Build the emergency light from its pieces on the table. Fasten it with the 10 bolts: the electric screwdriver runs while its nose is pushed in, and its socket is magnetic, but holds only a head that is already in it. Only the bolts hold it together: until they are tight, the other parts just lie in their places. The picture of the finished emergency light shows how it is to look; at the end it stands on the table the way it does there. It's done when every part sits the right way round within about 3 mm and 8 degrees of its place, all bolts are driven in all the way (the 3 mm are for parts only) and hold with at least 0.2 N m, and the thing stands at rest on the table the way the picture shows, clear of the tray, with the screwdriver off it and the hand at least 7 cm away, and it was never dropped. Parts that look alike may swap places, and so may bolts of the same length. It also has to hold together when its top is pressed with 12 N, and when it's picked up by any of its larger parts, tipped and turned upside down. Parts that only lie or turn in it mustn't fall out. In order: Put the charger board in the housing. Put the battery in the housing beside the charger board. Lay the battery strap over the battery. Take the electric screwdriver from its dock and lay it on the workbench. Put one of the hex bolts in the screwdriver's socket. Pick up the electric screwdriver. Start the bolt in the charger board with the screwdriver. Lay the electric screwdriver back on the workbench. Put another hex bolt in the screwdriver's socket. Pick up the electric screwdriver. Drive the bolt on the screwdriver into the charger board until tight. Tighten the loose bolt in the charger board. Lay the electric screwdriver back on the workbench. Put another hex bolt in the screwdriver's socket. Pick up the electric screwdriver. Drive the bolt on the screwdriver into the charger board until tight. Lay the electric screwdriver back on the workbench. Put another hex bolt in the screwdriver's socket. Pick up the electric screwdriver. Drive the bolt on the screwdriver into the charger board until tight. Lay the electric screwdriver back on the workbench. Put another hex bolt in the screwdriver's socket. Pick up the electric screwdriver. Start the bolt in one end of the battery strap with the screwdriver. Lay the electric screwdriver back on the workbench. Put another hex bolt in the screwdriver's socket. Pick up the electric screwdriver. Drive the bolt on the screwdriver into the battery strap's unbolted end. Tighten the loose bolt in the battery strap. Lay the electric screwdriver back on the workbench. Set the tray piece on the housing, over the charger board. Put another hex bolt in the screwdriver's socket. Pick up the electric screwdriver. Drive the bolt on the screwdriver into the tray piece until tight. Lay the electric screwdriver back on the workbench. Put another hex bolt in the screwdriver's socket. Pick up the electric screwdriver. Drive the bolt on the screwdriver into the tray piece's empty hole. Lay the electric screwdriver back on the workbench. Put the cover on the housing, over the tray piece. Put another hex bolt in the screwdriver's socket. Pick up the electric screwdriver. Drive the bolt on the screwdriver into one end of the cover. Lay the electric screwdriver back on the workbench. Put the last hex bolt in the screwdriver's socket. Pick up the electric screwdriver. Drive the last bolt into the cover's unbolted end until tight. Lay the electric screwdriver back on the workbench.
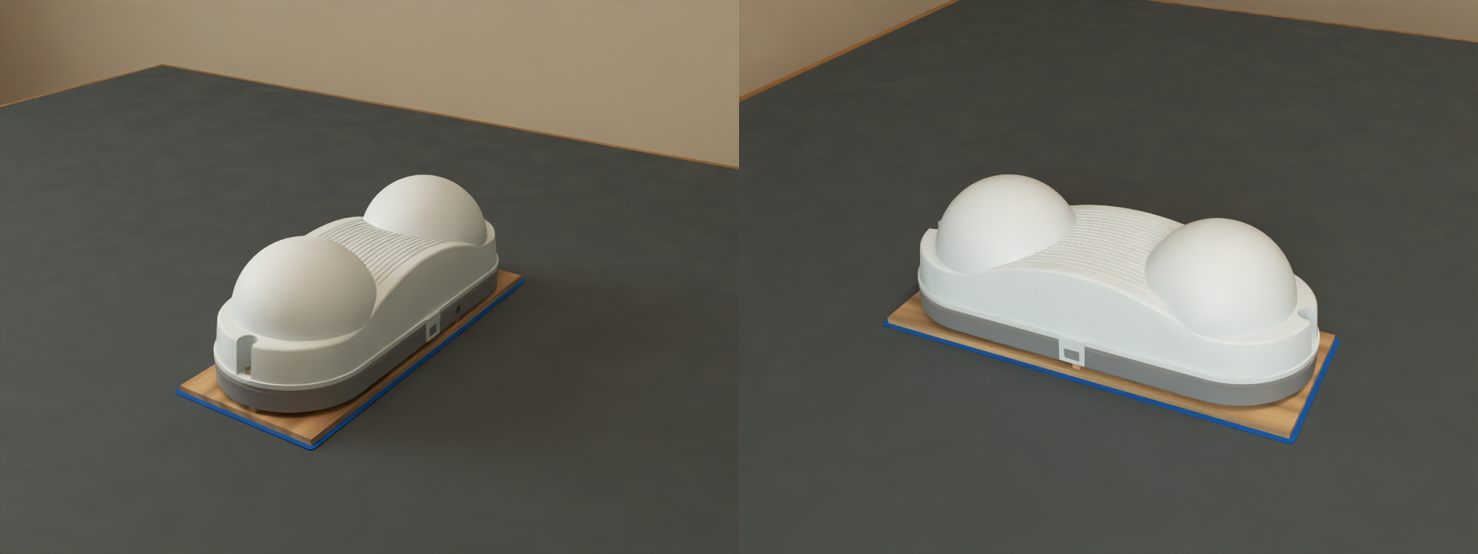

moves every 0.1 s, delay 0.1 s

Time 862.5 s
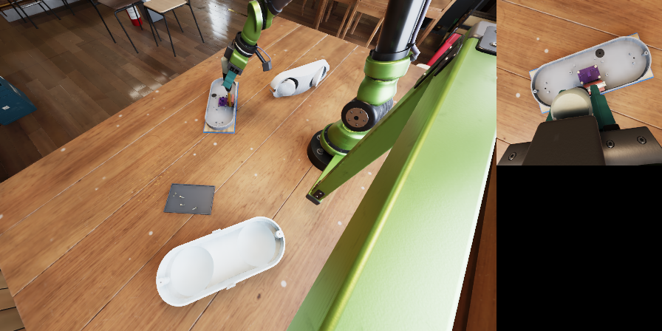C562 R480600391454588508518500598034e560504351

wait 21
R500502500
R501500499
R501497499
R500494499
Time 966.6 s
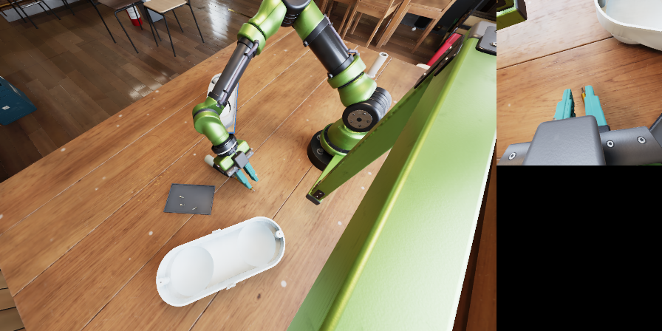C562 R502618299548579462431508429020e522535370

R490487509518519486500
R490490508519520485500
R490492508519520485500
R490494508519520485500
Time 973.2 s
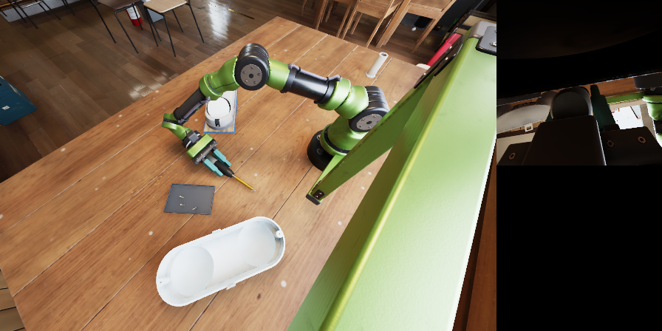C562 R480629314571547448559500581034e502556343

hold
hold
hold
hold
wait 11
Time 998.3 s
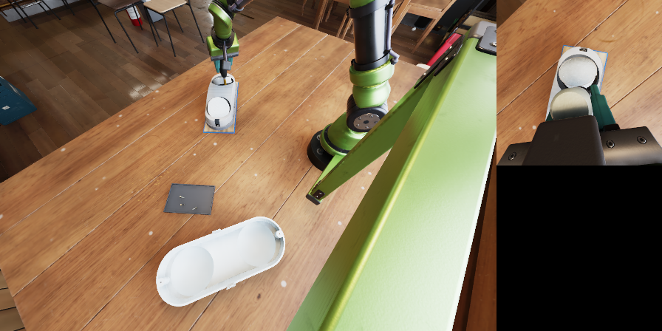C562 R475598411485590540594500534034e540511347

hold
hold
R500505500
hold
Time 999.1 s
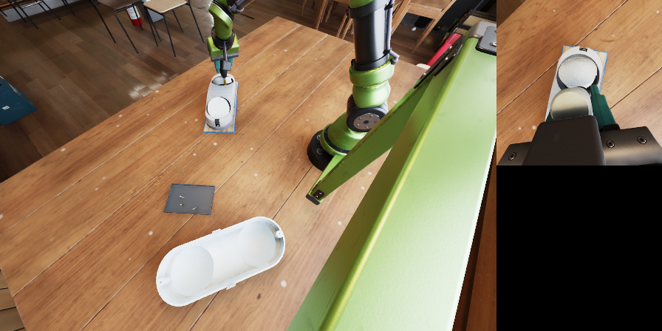C562 R475599411485590540594501534034e539511347

R500505500
hold
hold
hold
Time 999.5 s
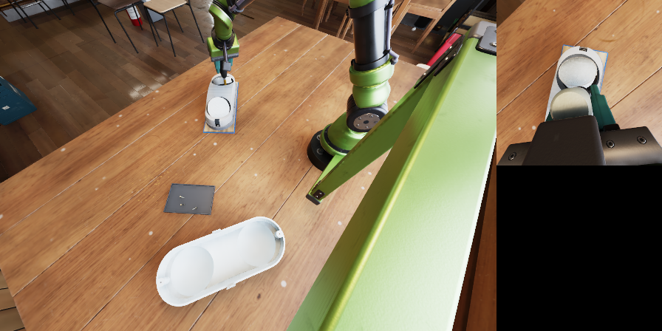C562 R475599411485590540594501534034e539511347

R500506500
hold
hold
hold
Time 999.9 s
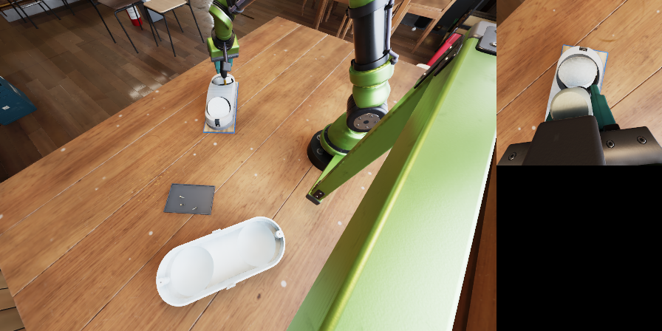C562 R475599411485590540594501534034e539511347

hold
R500506501
R500506501
hold
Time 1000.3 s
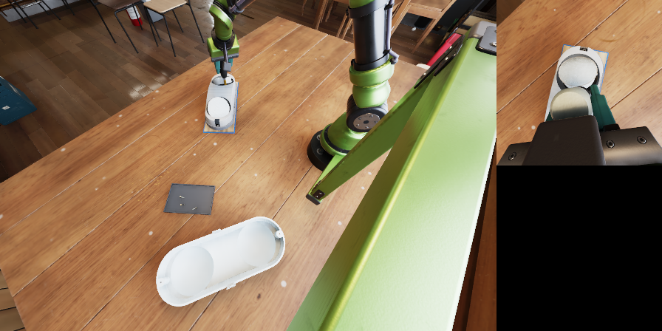C562 R475599411485590540594501534034e539511347

hold
hold
hold
R500505500
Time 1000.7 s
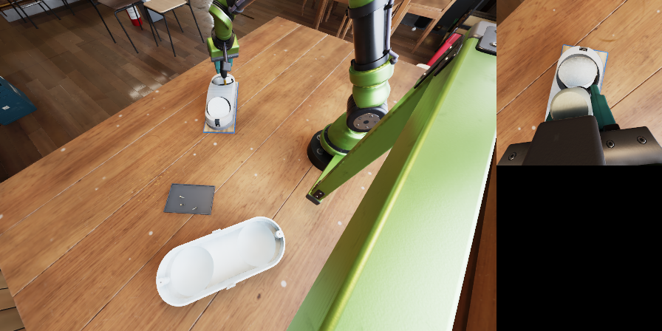C562 R475599411485590540594500534034e539511347

hold
hold
R500506500
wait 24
R500504500
R500498500
R500489501
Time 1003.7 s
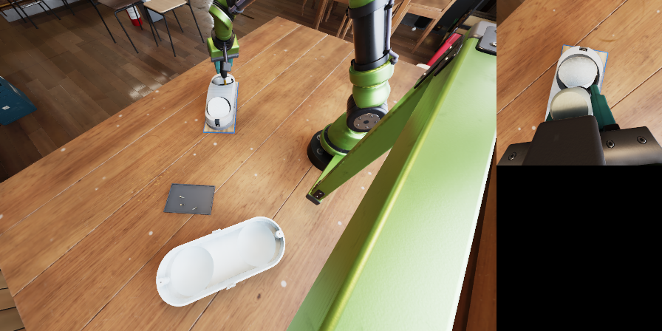C562 R475599411485590541594501534034e539511347

R500476501
R499462500
R500459498499500499500
R500462494498499498500
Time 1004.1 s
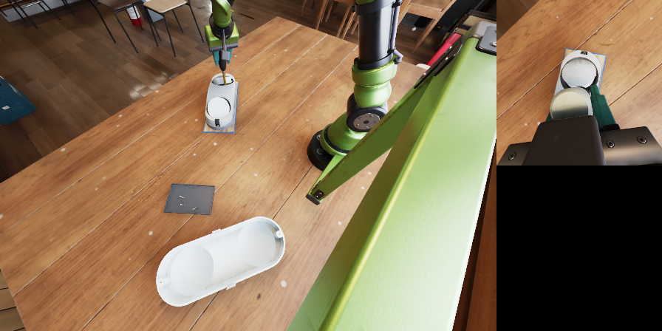C562 R475589411485590540594501534034e543509346

R500469486495498497500
R501479477492497494500
R503491465488496491500
R504502454484495488500
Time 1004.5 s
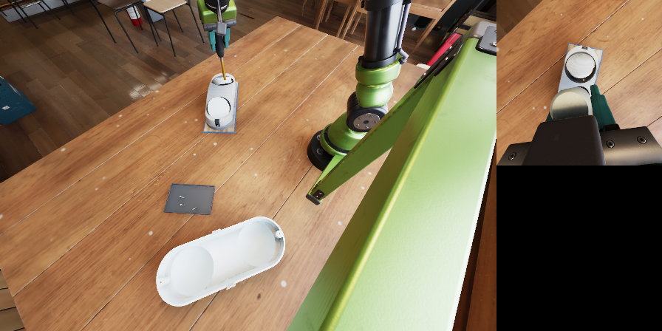C562 R475576405489594533593498537034e546507345

R504509447481494487500
R504514445479493486500
R504518445479493486500
R504520447480494486500
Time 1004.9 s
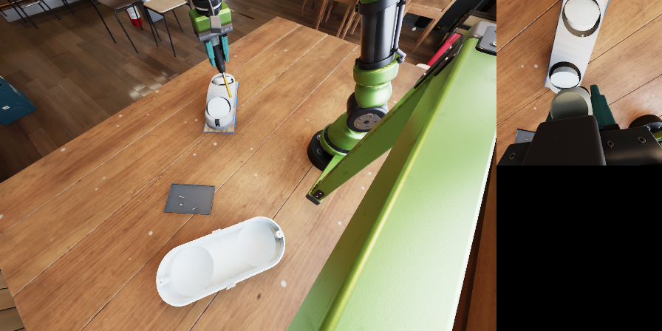C562 R477579383506600505588492547034e542509345

R505521447481494486500
R505522447481494486500
R505522450481494486500
R505523452481494487500
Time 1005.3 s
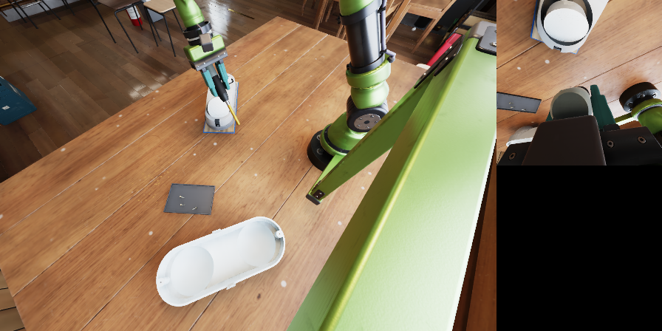C562 R479588359527594478581490557034e534514346

R505525453482494488500
R504526455482494488500
R503527457483495488500
R502529459484495488500
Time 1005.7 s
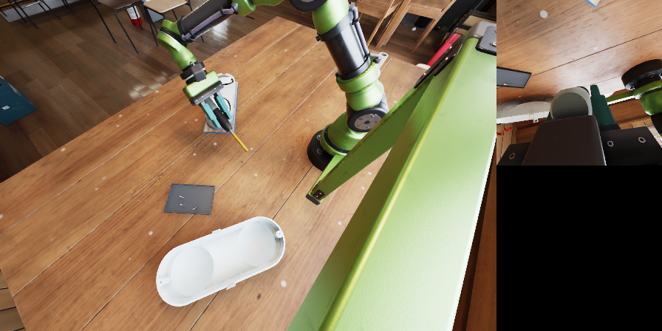C562 R481599338547577457573493568034e523523347

R502529461485495489500
R503527465486496491500
R503525472489497493500
R501523480492498495500
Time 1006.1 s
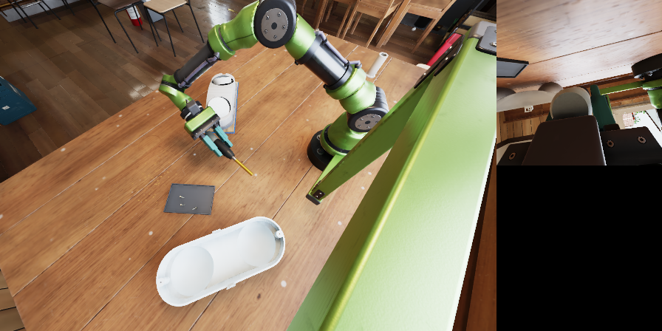C562 R482612321563556446567497574034e511537347

R500522487495499497500
R500522493498499498500
R500521497
R500519499499500500500
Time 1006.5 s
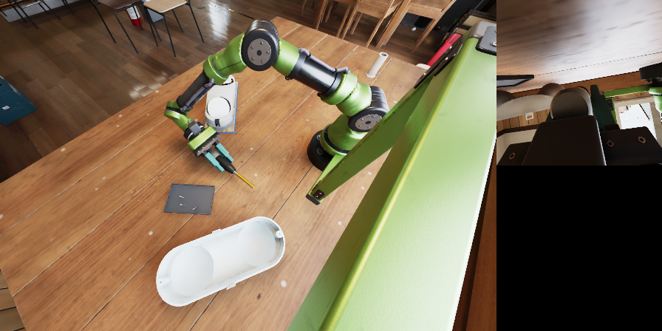C562 R483622314567547443565500576034e506548346

R500515500e496510497
R500512500
R500507501
R501507501
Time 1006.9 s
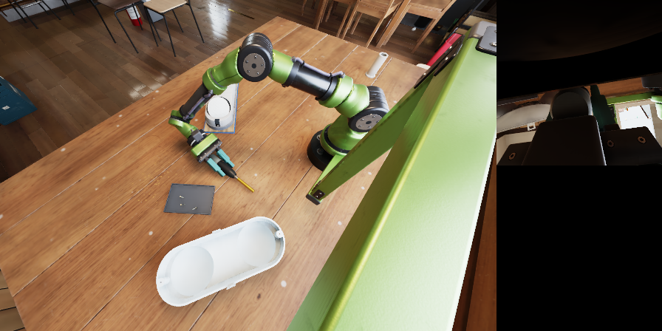C562 R482629314567547442565500576034e504552345

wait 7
R501508501501500500515
R501508501501500500514
hold
hold
hold
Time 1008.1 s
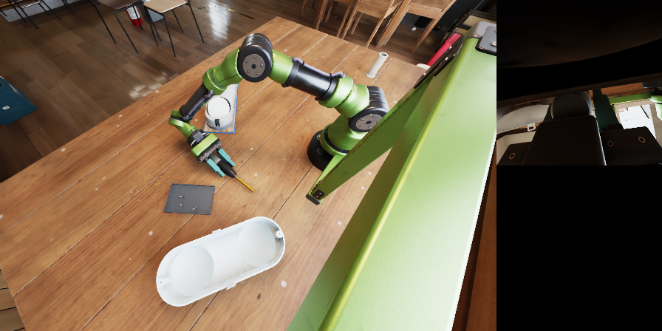C562 R483629315568546443565499576045e504553346

hold
hold
hold
hold
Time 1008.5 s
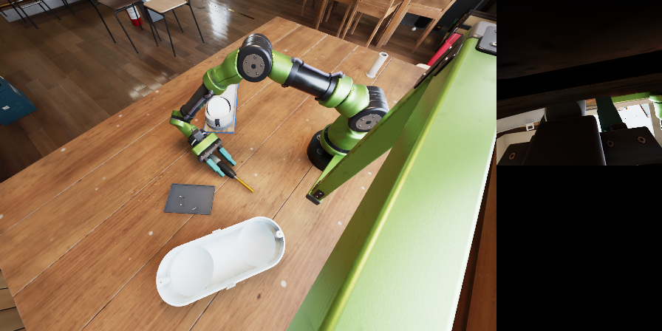C562 R483629315568546442565500576046e504553346

hold
hold
hold
hold
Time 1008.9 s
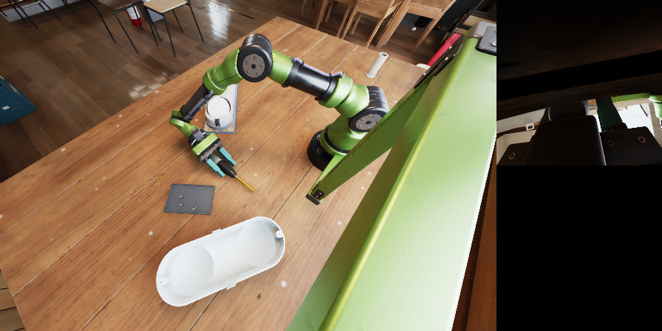C562 R483629315568546442565500576046e504553346

hold
hold
hold
hold
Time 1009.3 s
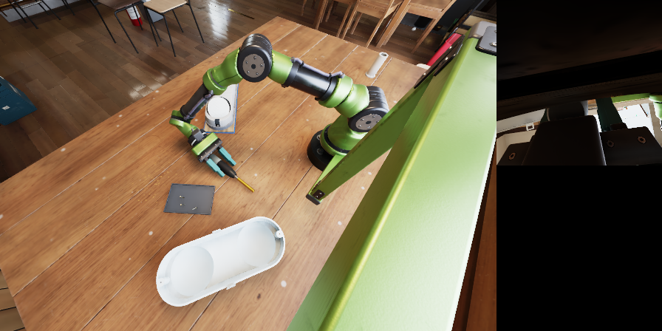C562 R483629315568545442565500576046e504553346

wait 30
R498506498
R496504499
R494502502
R491499505
R489496509501501502500
R489492509
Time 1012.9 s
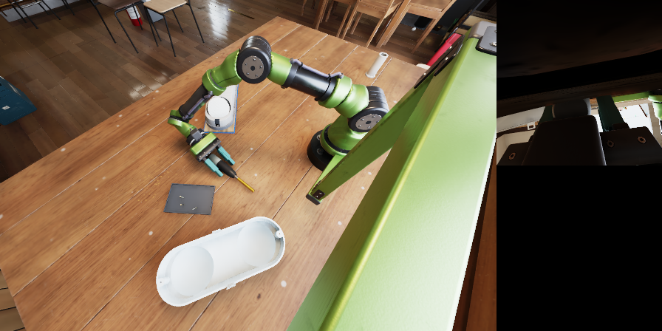C562 R481629316568546443564500576048e503554346

R490487507500499502500
R491482506498497504500
R492476503495493507500
R493471498493489510500
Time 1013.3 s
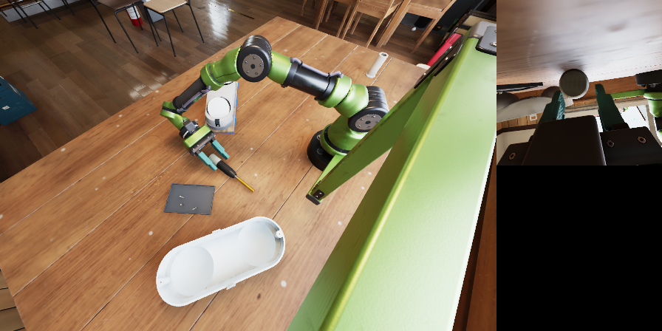C562 R477623319567548444563503578048e504554348

R493473494490485513500
R492478493487482516461
R492483492486480518500
R492487491486478519500
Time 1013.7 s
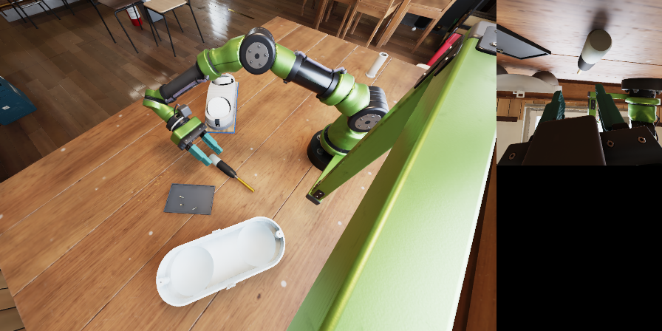C562 R473612317569554451542527587048e505550348

R492490491485477518500
R492492491485477517500
R491494490485477517500
R491494490486476517500
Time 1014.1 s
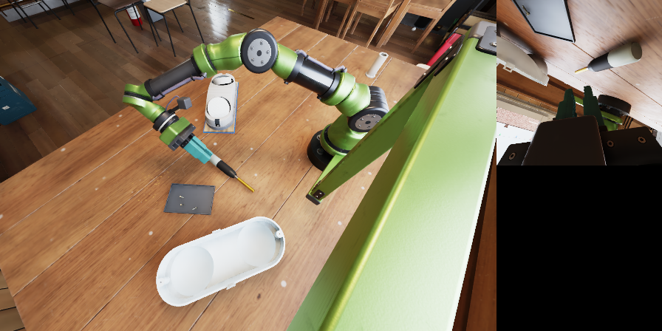C562 R470607313567563461500552585009e505549345

R491496491486476517500
R491497491486475516500
R491497490486475515500
R490498490486475515500
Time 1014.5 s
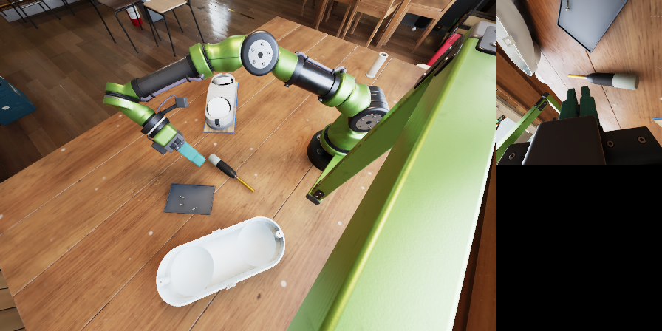C562 R466605309562573471456563563009e505549341

R490499491487474515500
R491499490487473514500
R491500490487473514500
R490502490488473514500
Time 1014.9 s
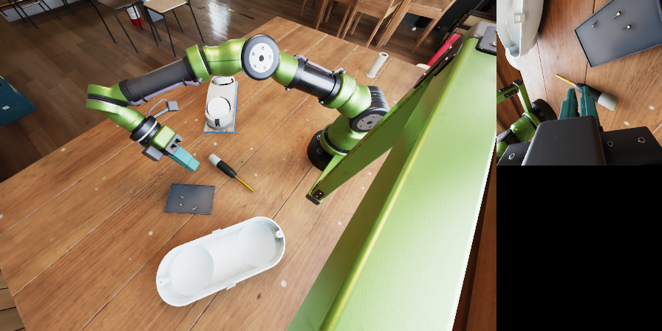C562 R461604305555581479423559525009e504548337

R490502490488473513500
R491502490489473513500
R490503490490473513500
R489504490490472513500
